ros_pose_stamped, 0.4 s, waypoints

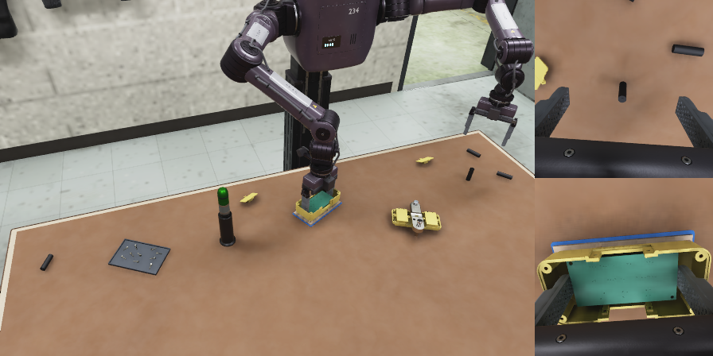R 479 -197 793, 0 0 -100, -44 90 0, 105. L 472 397 905, 8 -11 -99, 77 64 -1, 110. Base. Camera 1374 -643 1736, -73 23 -65, 30 95 -1
right_pose: {position: {x: 0.4793, y: -0.1968, z: 0.7935}, orientation: {x: 0.224, y: -0.975, z: 0.002, w: 0.002}}
right_gripper: {position: 0.1048}
left_pose: {position: {x: 0.4719, y: 0.3975, z: 0.9053}, orientation: {x: 0.422, y: 0.904, z: -0.034, w: 0.062}}
left_gripper: {position: 0.1100}
base: {forward: 0.0000, left: 0.0000, turn_left: 0.000}

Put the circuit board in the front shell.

right_pose: {position: {x: 0.4793, y: -0.1969, z: 0.7896}, orientation: {x: 0.223, y: -0.975, z: 0.001, w: 0.000}}
right_gripper: {position: 0.0949}
left_pose: {position: {x: 0.4716, y: 0.3977, z: 0.9054}, orientation: {x: 0.422, y: 0.904, z: -0.034, w: 0.062}}
